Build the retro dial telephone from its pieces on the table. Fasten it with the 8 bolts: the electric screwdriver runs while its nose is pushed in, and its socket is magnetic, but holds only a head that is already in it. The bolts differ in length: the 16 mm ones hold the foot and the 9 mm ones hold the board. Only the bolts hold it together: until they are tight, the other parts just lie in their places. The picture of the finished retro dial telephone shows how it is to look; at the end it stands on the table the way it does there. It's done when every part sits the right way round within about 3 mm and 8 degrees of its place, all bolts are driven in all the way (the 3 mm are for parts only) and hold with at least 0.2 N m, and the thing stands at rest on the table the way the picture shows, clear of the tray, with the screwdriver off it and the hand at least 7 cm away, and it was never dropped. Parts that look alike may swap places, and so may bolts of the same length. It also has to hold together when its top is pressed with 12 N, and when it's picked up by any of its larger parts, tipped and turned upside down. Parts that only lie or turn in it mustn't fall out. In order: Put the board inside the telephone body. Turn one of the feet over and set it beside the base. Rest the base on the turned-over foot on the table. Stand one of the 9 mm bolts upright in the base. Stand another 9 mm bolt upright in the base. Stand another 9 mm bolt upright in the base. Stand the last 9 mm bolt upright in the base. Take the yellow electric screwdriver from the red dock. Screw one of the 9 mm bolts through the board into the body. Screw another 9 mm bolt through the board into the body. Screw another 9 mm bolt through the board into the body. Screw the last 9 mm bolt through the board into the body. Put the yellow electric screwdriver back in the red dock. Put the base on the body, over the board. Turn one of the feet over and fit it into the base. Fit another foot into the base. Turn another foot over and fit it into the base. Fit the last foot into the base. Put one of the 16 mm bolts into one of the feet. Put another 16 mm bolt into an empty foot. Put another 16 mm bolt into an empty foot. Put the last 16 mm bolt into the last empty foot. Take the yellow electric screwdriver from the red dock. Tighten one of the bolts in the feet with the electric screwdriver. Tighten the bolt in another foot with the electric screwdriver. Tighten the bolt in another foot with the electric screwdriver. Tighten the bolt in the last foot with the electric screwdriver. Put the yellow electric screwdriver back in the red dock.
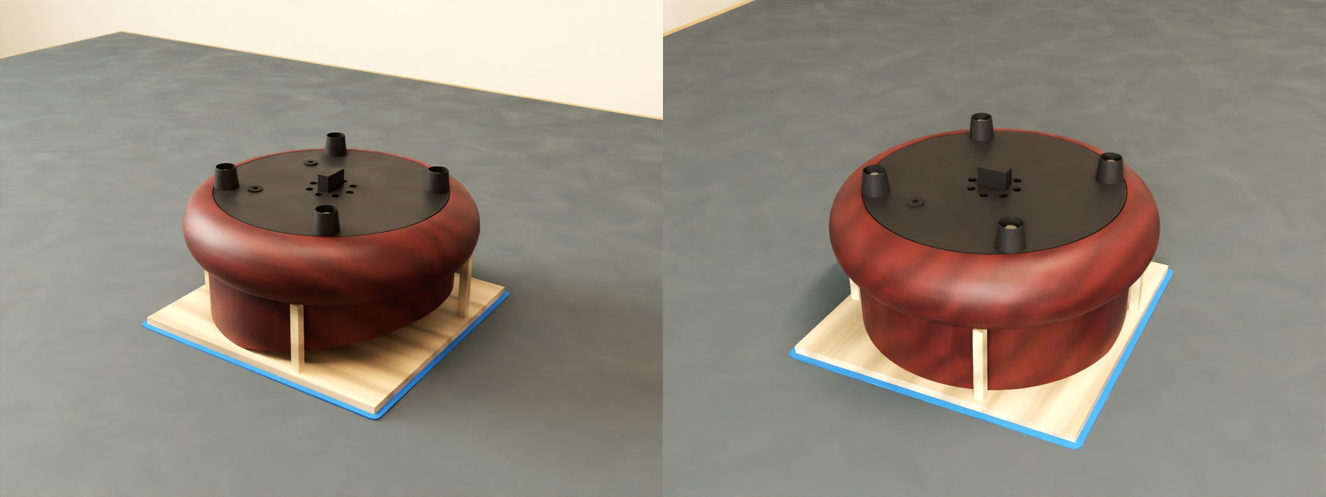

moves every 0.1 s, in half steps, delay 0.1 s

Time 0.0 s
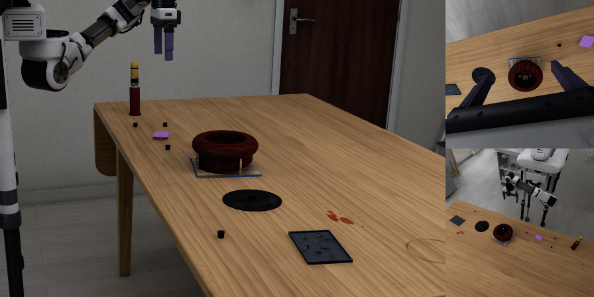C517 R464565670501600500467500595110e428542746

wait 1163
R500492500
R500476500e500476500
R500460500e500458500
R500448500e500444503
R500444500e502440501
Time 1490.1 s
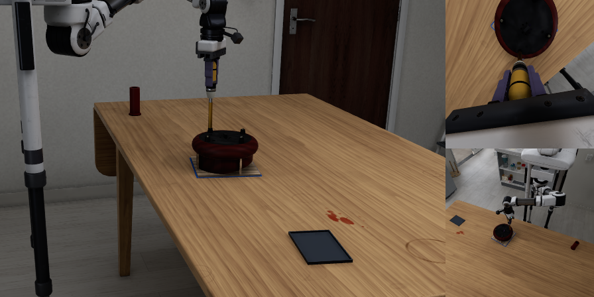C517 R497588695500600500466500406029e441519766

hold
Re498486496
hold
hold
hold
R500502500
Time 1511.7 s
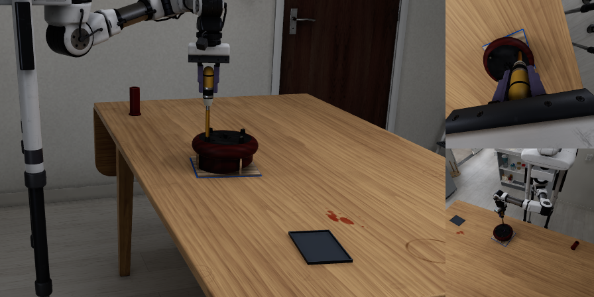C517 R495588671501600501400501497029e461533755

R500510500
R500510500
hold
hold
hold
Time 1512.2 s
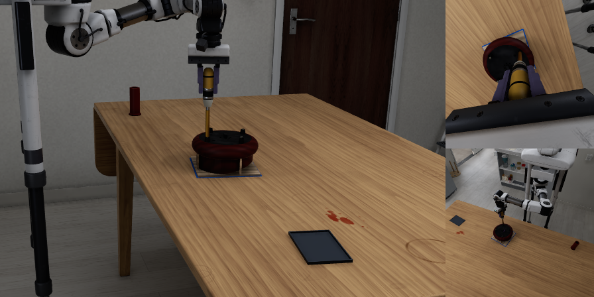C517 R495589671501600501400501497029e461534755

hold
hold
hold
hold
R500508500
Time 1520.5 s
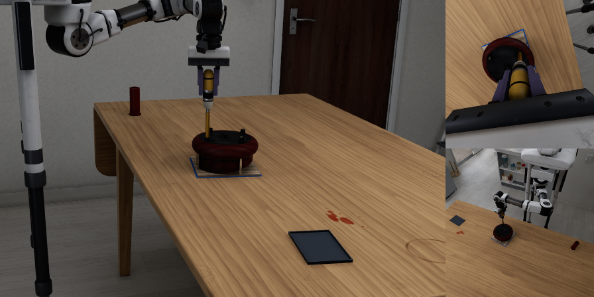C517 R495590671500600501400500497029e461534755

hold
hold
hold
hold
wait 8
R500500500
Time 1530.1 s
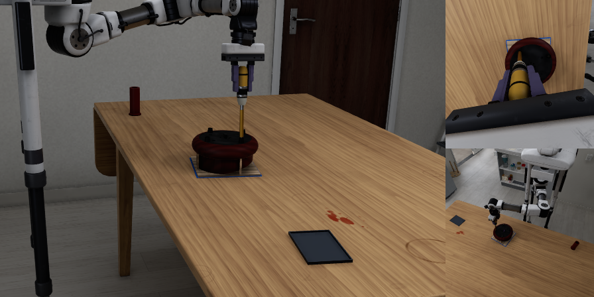C517 R518588674502599487408497461029e462538755

R498502511489466504500
R499502507493466505500
R500500503498466506500
R500500500499466507500
R500502500499466507500
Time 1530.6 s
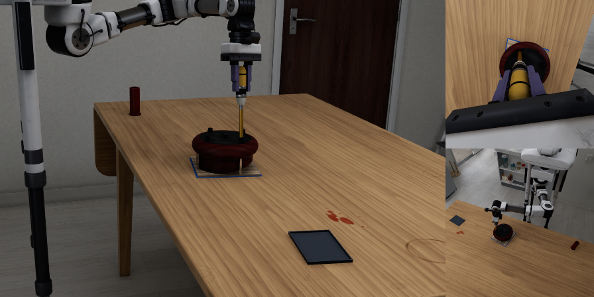C517 R518589676503598481425490435029e460538758

R500502500499464507500
R500500500499464507500
R500500500499466507500
R500502500499466507500
R500502500499466507500
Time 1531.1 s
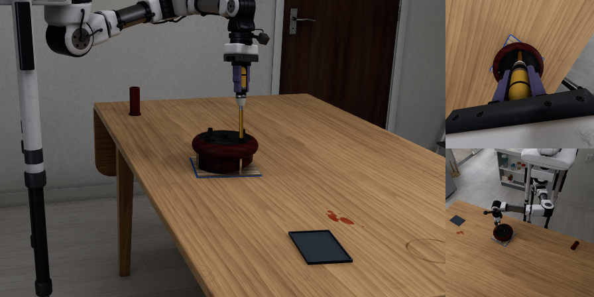C517 R518589676503598481450485415029e459535758

R500500497503472505500
R502500491507484504500
R502500486511494502500
R502500483513500500500
R502502483514500502500
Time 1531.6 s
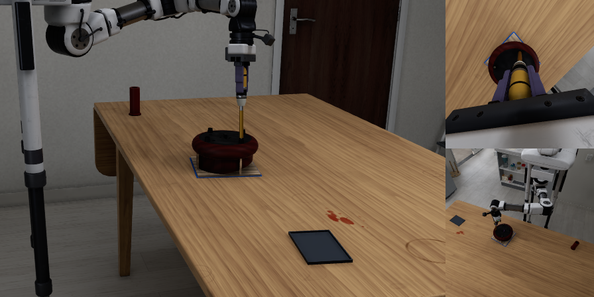C517 R518589674503599487466489407029e462531753

R503502484513500503500
R503502484513500503500
R503502484511500502500
R502502486510500501500
hold
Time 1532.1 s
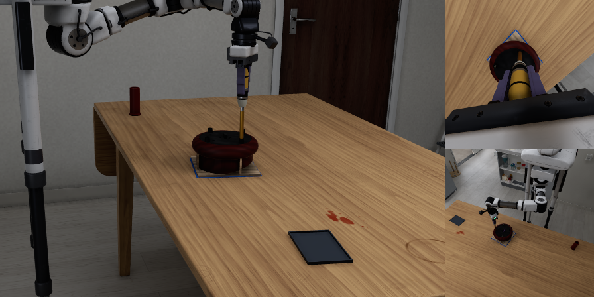C517 R519588670501600499466499406029e467528744

hold
hold
hold
hold
hold
Re495478493
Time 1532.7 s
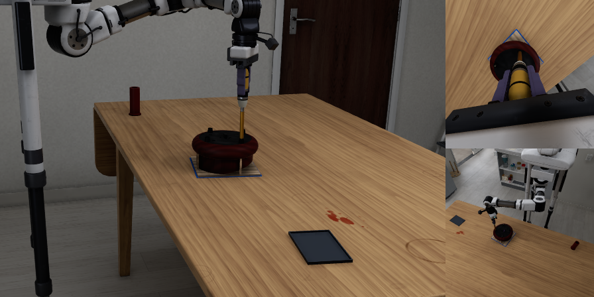C517 R519588669501600500466501406029e467527744

hold
R501500498500500500500
hold
R500502500e503510503
R500504500
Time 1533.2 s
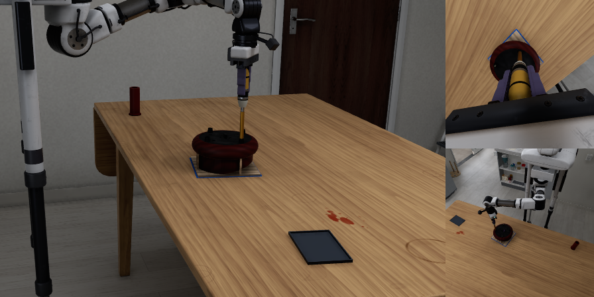C517 R519588669500600501466501406029e467525743

R500508500e506524505
hold
R500508500e505520504
hold
hold
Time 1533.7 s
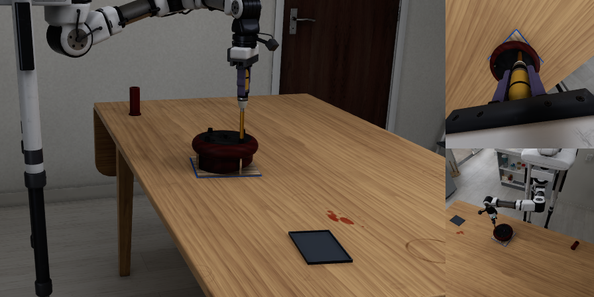C517 R519589669501600501466501406029e467529744

hold
R500508500
hold
hold
hold
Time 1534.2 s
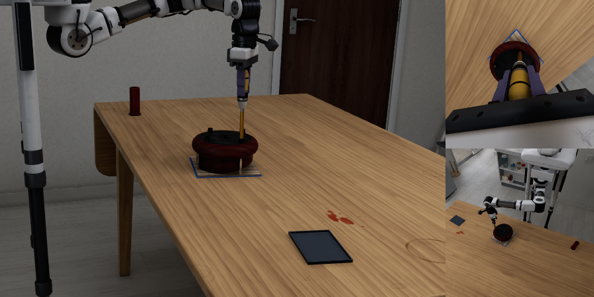C517 R519589669501600501466501406029e467529744

R500508500
hold
hold
hold
R501508498
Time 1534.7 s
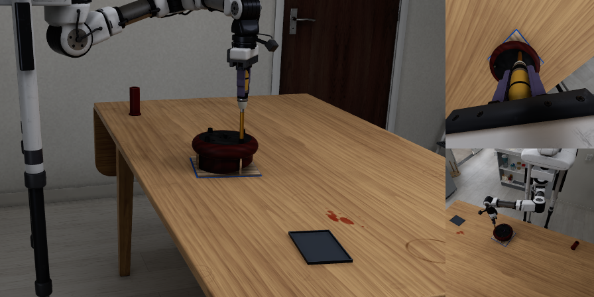C517 R519589669501600500466501406029e467529744

hold
hold
hold
hold
hold
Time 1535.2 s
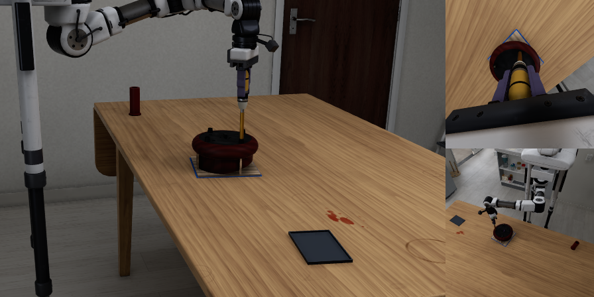C517 R519590669500600501466501406029e468529743

R500508500
hold
hold
hold
hold
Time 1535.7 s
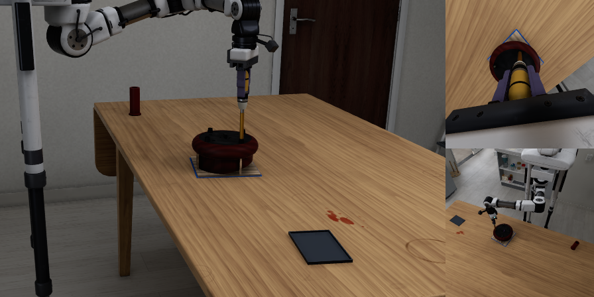C517 R519590669501600501466501406029e468529744

hold
hold
R500508500
hold
hold
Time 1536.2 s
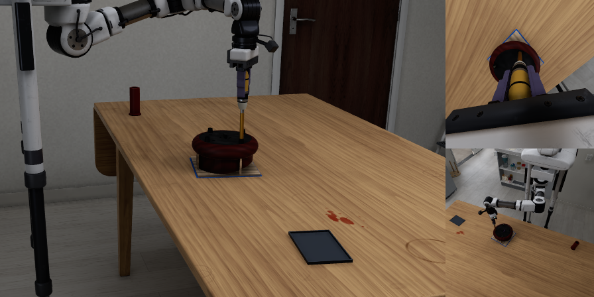C517 R519590669501600501466501406029e467529744

hold
R500508500
hold
hold
hold
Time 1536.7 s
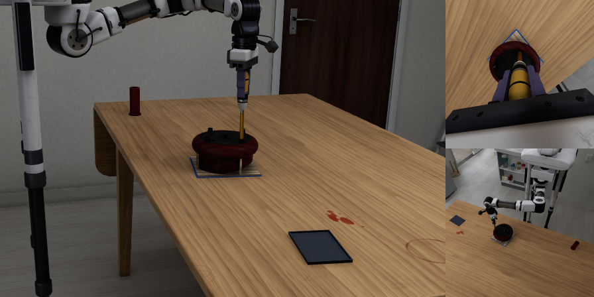C517 R519590669501600500466501406029e467530744

hold
hold
hold
R501508498
hold
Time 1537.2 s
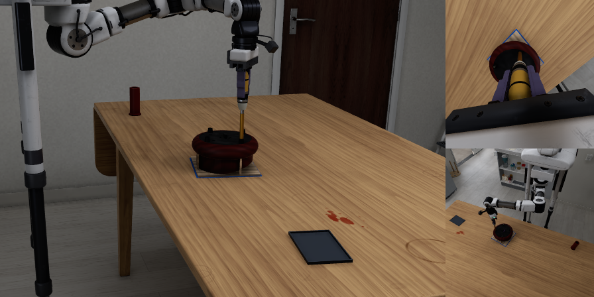C517 R519590669501600501466501406029e468530744

hold
R500508500
hold
hold
R501508498
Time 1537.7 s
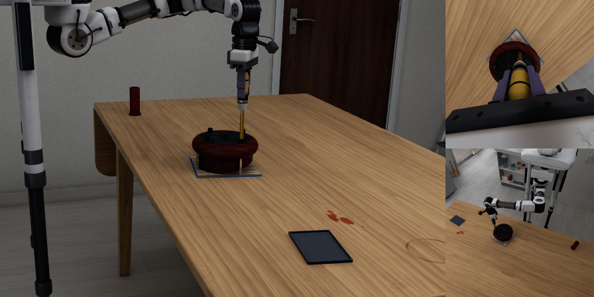C517 R519591669501600500467501406029e468530744

hold
hold
R500508500
hold
hold
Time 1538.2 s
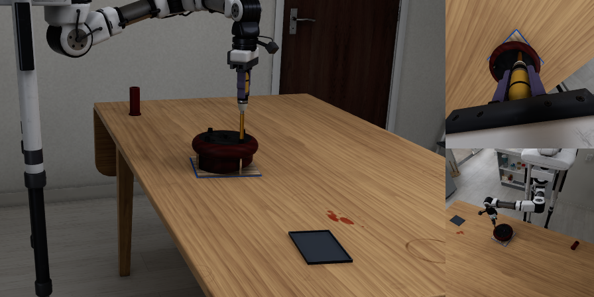C517 R519591669500600501467501406029e468530744

R500508500
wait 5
R500510500
hold
hold
R500500500
hold
hold
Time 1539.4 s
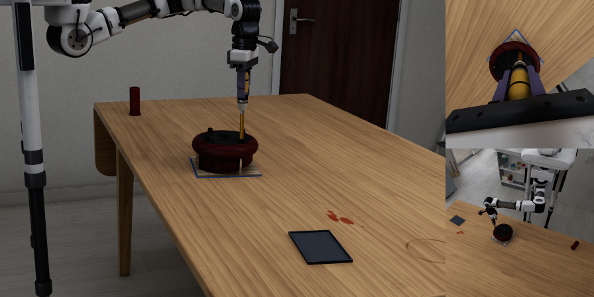C517 R519590669501600500467501406029e467530744

hold
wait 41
R500504500
R500498500
R500492500
R500482500
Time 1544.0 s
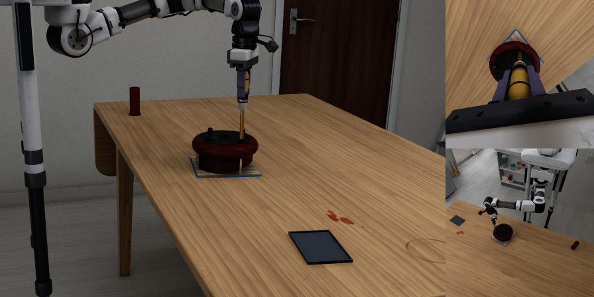C517 R519590669500600500466500406029e467529744

R499470504
R499470526
R498478551
R499488568
R497494574
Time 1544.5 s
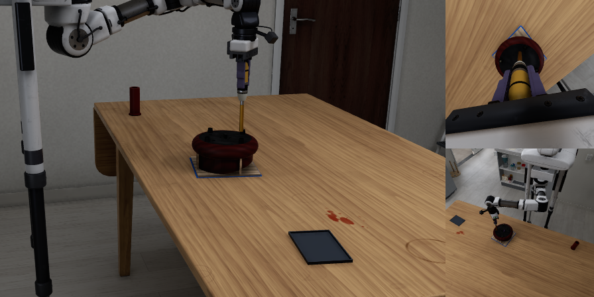C517 R519584679501600500466500406029e462527750

R495498573
R496500568
R498500554
R498500536
R500500516
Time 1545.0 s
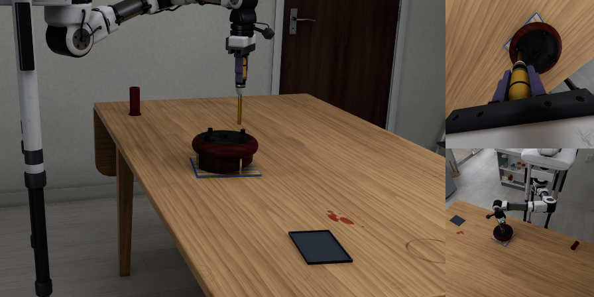C517 R518584694500600500466500406029e455528759

R500498506
hold
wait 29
R501500498
R507504495
R511506494
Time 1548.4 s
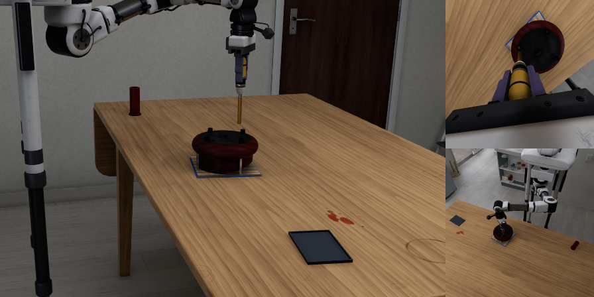C517 R519585694500600500466500406029e455528759

R514508493
R511508494
R507508495
R503506497
hold
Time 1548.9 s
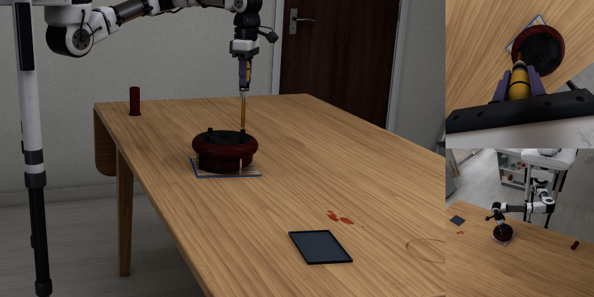C517 R521587693500600500466500406029e457529758

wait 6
R499500502
R499500504
hold
hold
hold
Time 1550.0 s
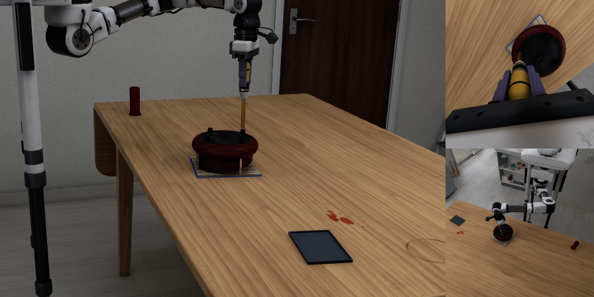C517 R521587694500600500466500406029e457529758

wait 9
R498500499
hold
R500502500
hold
R502502501
R504502501
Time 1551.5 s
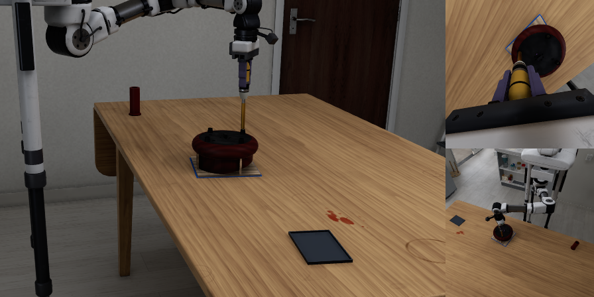C517 R521588694500600500466500406029e457530758

hold
R502500501499506502500
R502500501499520502500
R503498503497530503500
R506498502497534503500
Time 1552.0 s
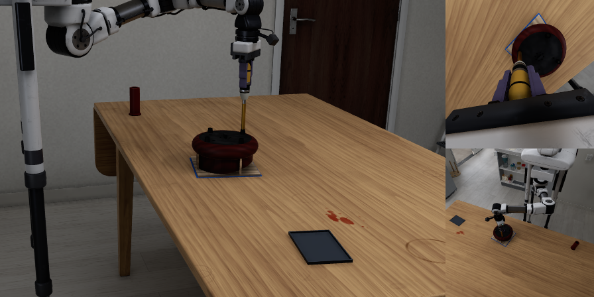C517 R522588694499600500458499409029e458531758

R506500502496536505500
R506502502496536505500
R506502502495536503500
R506502502495536503500
R504502501496536502500
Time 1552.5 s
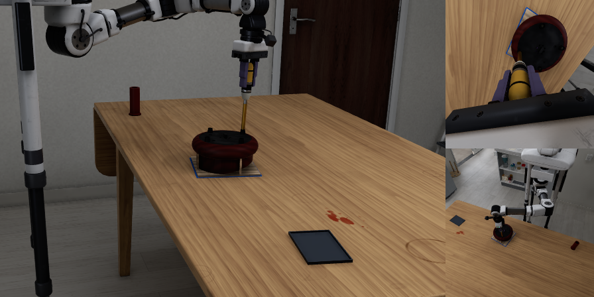C517 R523588695494600497431494428029e460535757

R502500501497534500500
R500500500496534499500
R500500500496536499500
R500500500497536497500
R500500500497536497500
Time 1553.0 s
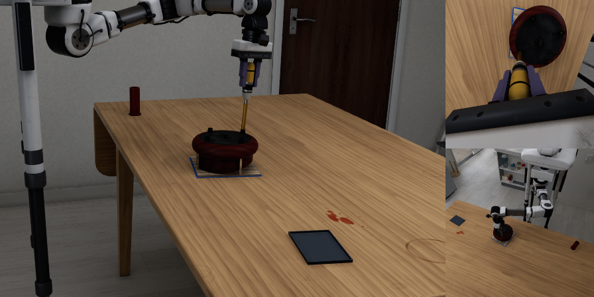C517 R523588695493600496411492455029e460538758

R500500500498534499500
R500502500498534499500
R500500500497536497500
R500500500497536497500
R500500500498530499500
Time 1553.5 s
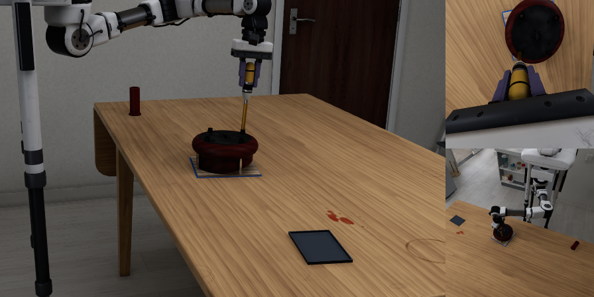C517 R523588695493600496401493487029e460539758

R497500497500516497500
R494500498502504494500
R493500496502500494500
R494500498502500494500
R495500496
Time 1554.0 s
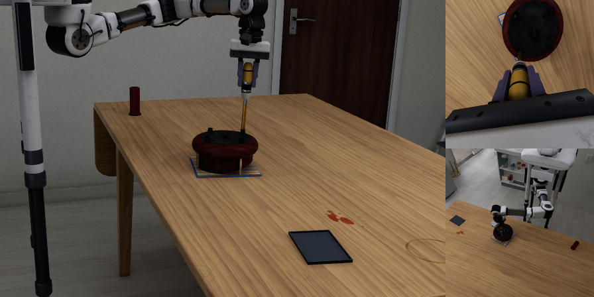C517 R522588694497600498400496497029e459539759

R495502496503500497500
R493500496502500494500
R493500496502500494500
hold
hold
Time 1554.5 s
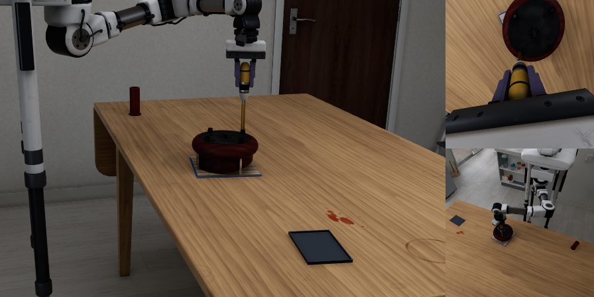C517 R520588693501600501400501497029e459538759

hold
hold
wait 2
Re496484499
hold
hold
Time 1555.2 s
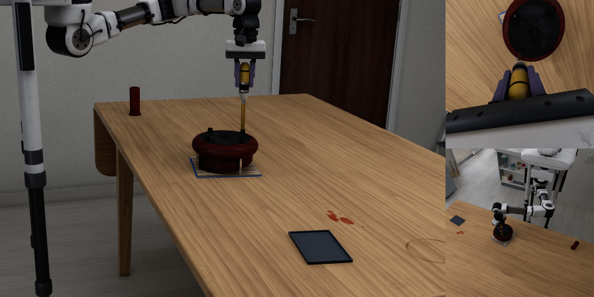C517 R520588693501600501400501497029e458536759

hold
R500502500
R500504500
R500506500
R500508500
R500510500
hold
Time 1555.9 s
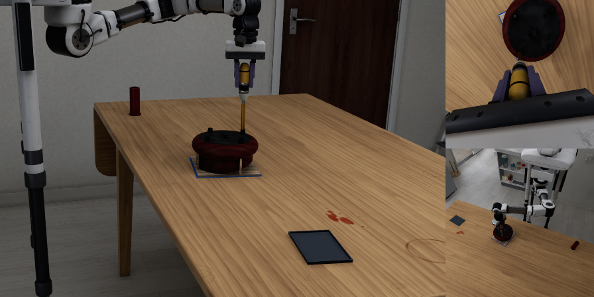C517 R520589693501600501400501497029e458536759

hold
R501508498
hold
hold
R500508500
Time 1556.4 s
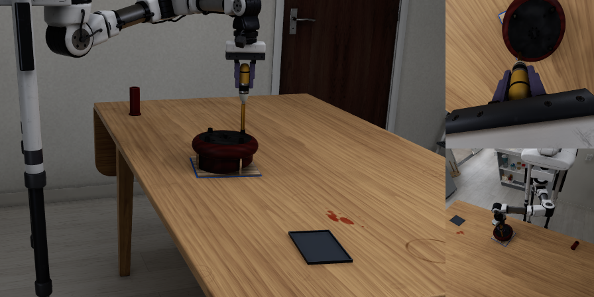C517 R520589693501600501400501497029e458536759

hold
hold
hold
R500508500
hold
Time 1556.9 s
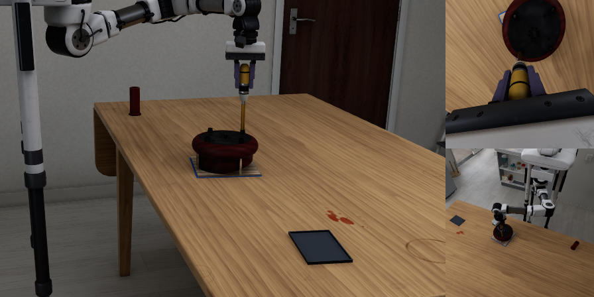C517 R520589693501600501400501497029e458536759

hold
R501508498
hold
hold
hold
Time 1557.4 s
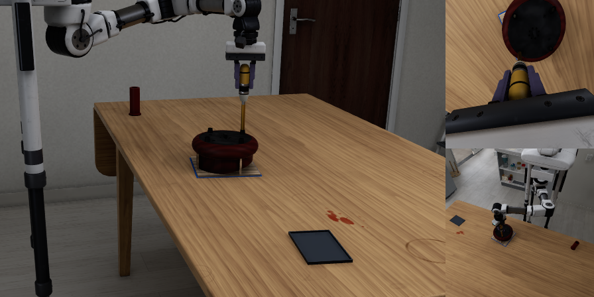C517 R520590693501600501400501497029e458536759

R501508498
hold
R500508497
hold
hold
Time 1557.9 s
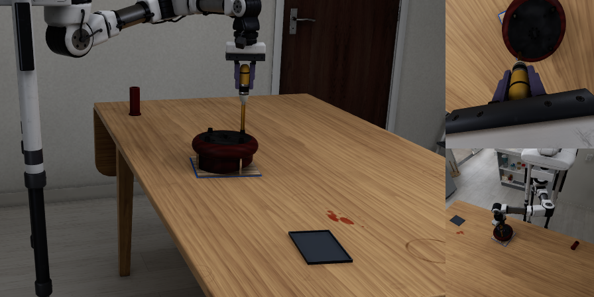C517 R520590693501600501400501497029e459536759

hold
R500508500
hold
hold
R501508498
